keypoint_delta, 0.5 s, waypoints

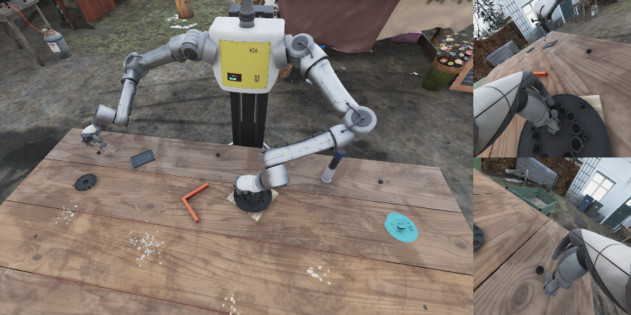R -760 833 760, -9 99 -11, -99 -9 9, 18, tips 16 27 122, 17 75 124, 7 47 80, -11 44 71. L 12 842 493, -7 99 13, 98 9 -16, 4, tips 17 -36 122, 18 -64 124, 7 -48 68, -11 -47 60. Base. Camera 870, -2 78 63, 100 2 0

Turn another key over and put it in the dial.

R500500500496500501505500500t500500500i500500500m500500500r500500500 L499502499495501501504501500t500494498i501508496m500500501r500500500 B500500500
